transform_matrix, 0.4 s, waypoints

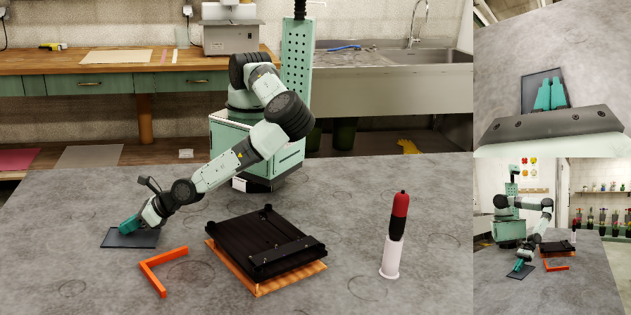R 496 -82 21, 45 -69 -57, -84 -55 0, 6. Camera 1141 840 712, -71 -58 -40, -63 78 0
matrix: 0.312 -0.836 0.451 0.496 -0.473 -0.549 -0.690 -0.082 0.824 0.002 -0.566 0.021; gripper: 0.006

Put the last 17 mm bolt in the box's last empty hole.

matrix: 0.315 -0.836 0.450 0.495 -0.474 -0.549 -0.688 -0.082 0.822 0.003 -0.569 0.023; gripper: 0.000
